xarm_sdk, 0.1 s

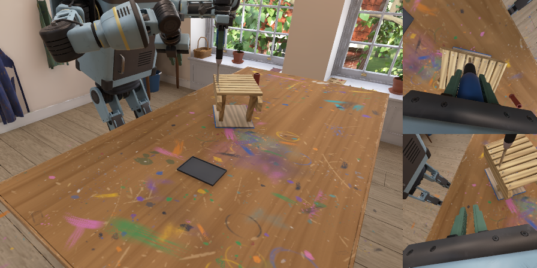R 446 -130 316, -31 54 -78, 87 50 0, 15. L 480 114 342, -1 -2 -100, -59 81 -1, 36. Base. Camera 1076 -859 563, -50 71 -50, 81 58 2
right.set_servo_cartesian([445.9, -130.3, 316.2, 179.9, -38.5, 120.1])
right.set_gripper_position(117)
left.set_servo_cartesian([479.6, 114.0, 342.5, -179.6, -1.4, -143.8])
left.set_gripper_position(280)
base.move(0.0, 0.0, 0.0)

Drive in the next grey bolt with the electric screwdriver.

right.set_servo_cartesian([446.0, -130.3, 316.7, 179.8, -38.4, 120.1])
left.set_servo_cartesian([479.6, 113.9, 343.5, -179.6, -1.3, -143.8])
left.set_gripper_position(1)
base.move(0.0, -0.1, 0.0)
